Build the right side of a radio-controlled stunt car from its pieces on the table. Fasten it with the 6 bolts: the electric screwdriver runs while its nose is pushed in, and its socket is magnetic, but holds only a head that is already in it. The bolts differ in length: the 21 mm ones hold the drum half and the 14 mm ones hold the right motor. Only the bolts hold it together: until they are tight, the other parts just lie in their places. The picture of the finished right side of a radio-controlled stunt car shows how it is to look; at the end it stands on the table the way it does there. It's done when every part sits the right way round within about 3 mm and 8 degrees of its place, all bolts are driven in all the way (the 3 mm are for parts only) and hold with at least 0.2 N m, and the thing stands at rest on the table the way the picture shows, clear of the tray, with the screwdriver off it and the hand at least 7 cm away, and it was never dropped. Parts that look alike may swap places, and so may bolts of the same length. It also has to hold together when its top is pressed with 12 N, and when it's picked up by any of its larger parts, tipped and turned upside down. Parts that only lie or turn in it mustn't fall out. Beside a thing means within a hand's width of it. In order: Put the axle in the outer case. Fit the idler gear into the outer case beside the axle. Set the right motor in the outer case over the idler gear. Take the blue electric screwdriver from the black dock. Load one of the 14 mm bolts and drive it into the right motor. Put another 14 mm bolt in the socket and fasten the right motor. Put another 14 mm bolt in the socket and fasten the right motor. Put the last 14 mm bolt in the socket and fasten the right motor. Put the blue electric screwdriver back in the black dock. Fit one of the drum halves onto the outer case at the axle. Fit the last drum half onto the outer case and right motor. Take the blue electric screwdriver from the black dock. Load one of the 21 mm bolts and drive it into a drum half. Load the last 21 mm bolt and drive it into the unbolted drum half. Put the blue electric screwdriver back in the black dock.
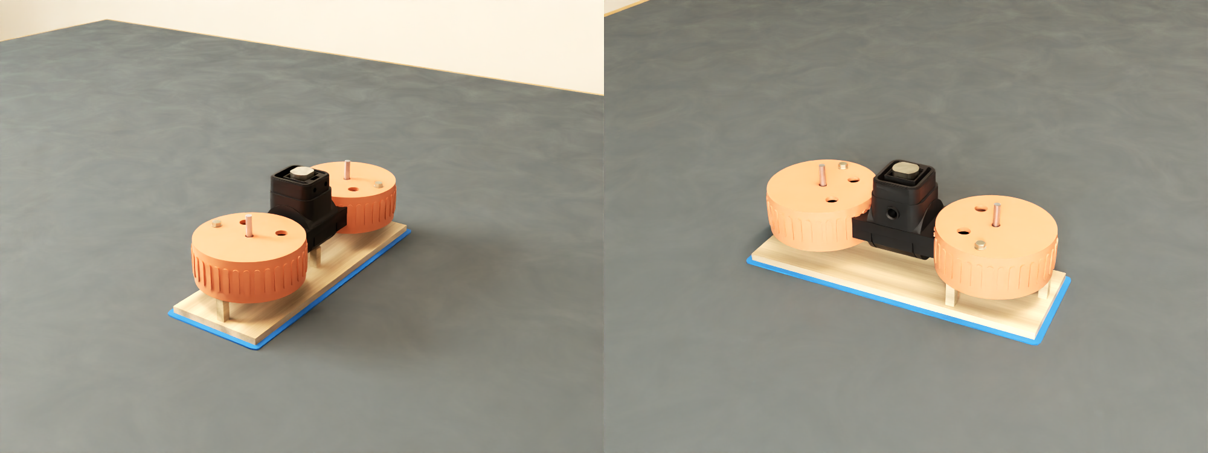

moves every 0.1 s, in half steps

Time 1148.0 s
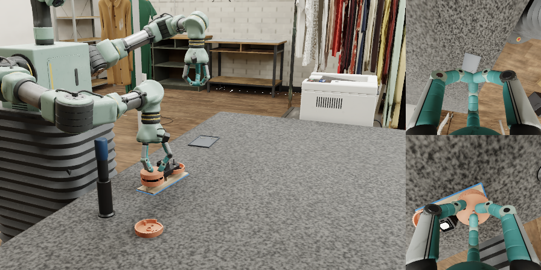C517 R460617551502599487401500488019t500477645i511506640m486509643e417558502 L494567643500600500409500458000t500505631i505497632m495497631e458512704

R494502499500502500500
R494502499500506500500
hold
hold
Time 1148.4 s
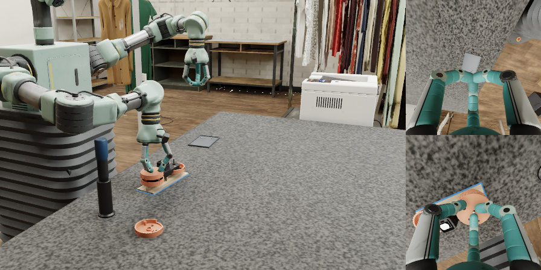C517 R460617551502599487401500490019t500477645i510506640m486509642e417559502 L494567643500600500409500458000t500505631i505497632m495497631e458512704

R494502499500498502500
R494502499500494502500
hold
R494502497500500500500
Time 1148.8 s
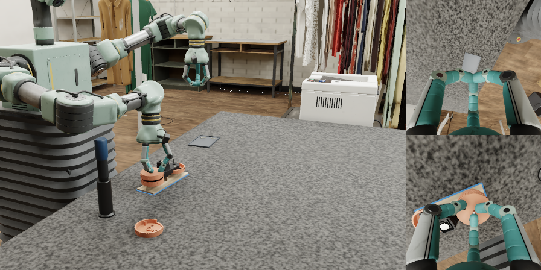C517 R460618551502599487401500488019t500477645i510506640m487509642e417559502 L494567643500600500409500458000t500505631i505497632m495497631e458512704

R494502497500504500500
R494502497500506500500
hold
R494502497500498500500
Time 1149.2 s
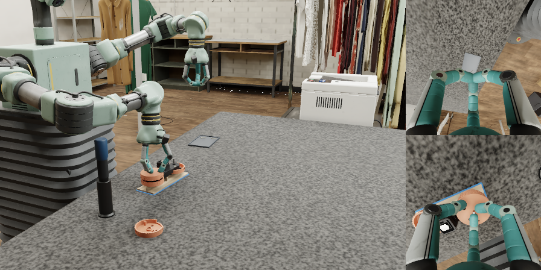C517 R460618551502599487401500490019t500477645i510506640m486509642e417559502 L494567643500600500409500458000t500505631i505497632m495497631e458512704

hold
R494502497500494500500
R494502497500498502500
R494502497498504502500
